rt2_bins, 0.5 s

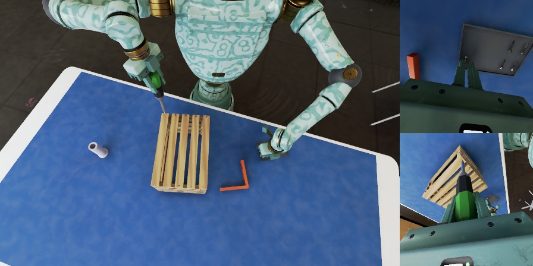R 370 -225 387, 15 26 -96, -86 50 0, 34. L 485 244 30, 0 0 -100, -18 98 0, 7. Base. Camera 766 -79 910, -40 0 -92, -4 100 2

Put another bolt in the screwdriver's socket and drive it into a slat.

0 129 128 121 128 128 128 199 128 128 128 128 128 128 235 128 128 128
